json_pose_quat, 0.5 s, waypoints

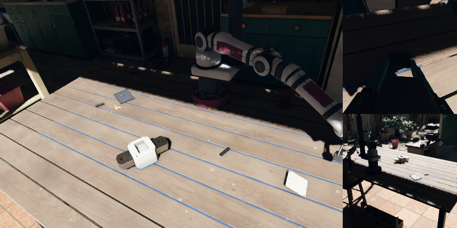R 79 578 17, -66 26 -71, 36 93 0, 53. Camera 872 454 650, -63 -51 -59, -54 83 -14
{"arm": {"position": [0.079, 0.578, 0.017], "rotation": [0.376, -0.172, -0.908, -0.070], "gripper": 0.053}}

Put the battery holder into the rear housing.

{"arm": {"position": [0.078, 0.578, 0.037], "rotation": [0.376, -0.171, -0.908, -0.071], "gripper": 0.043}}
